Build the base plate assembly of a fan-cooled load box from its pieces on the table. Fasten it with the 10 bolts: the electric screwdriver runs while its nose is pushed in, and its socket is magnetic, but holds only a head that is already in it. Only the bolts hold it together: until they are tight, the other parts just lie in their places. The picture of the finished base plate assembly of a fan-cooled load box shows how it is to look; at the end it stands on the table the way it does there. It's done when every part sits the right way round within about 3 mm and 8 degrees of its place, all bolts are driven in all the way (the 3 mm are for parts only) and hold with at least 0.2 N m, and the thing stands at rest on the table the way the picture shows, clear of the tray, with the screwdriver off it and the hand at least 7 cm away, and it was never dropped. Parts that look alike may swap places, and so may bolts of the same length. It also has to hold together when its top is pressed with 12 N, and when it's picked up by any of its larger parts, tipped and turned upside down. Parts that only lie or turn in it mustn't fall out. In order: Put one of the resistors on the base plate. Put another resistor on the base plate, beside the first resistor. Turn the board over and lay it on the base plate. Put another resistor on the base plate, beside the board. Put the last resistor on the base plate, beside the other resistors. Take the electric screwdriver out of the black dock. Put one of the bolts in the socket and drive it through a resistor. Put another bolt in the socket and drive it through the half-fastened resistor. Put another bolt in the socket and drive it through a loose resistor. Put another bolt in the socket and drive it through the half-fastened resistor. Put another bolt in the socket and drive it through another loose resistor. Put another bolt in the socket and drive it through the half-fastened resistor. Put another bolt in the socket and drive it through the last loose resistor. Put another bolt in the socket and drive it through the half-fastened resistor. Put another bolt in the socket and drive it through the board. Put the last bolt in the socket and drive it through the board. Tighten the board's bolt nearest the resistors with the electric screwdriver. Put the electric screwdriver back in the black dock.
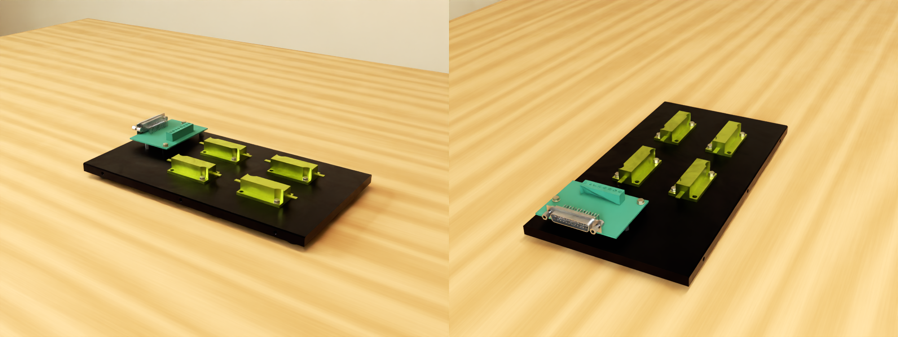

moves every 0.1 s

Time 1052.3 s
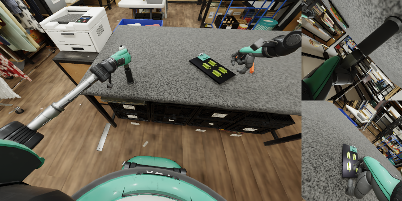C556 R602586353500600500494500600017t517525607i517569608m507544574r490540566l478539560e621548247 L460583389478505597403490478000t534436603i520460566m505461566r490465561l478467558e399578268

L497500501i502492493
L497500497
L498501495
L500501494
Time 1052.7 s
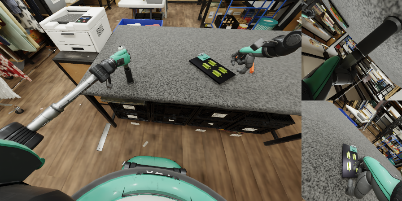C556 R602586353500600500494500600017t517525607i517569608m507544574r490540566l478539560e621548246 L459583388477504597403490478000t534436603i521460566m505461566r490465561l478467558e399578267

L502501494499500500500
L503501495
L505501497i500493492
L505501499
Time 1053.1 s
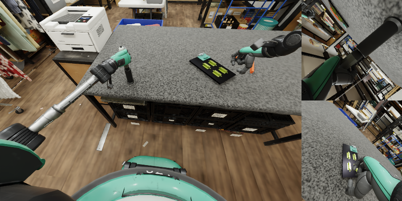C556 R602586353500600500494500600017t517525607i517569608m507544574r490540566l478539560e621548246 L460583388477504597403490477000t534436603i520460566m505461566r490465561l478467558e400579266

L505501500
L502501501m501493493
L499500502
L498500500
